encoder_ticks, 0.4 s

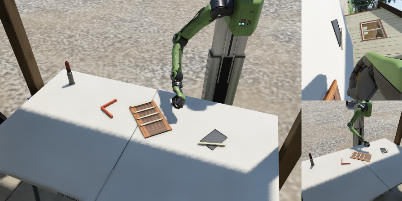R joints -23 38 86 3 -13, 419 -429 96, 57 -48 -67, 76 61 21, 0, tips 17 39 106, 20 51 108, 7 44 68, -10 41 61. Torso joints 836. Base. Camera 1631 -554 1197, -76 -2 -65, -2 100 -1
1782,2481,3026,2083,1902,0,17,39,106,20,51,108,7,44,68,-10,41,61,836,0,0,2048

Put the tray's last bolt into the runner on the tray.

1965,2344,3009,1880,1656,0,17,41,105,20,49,106,7,44,69,-10,41,61,836,0,0,2048
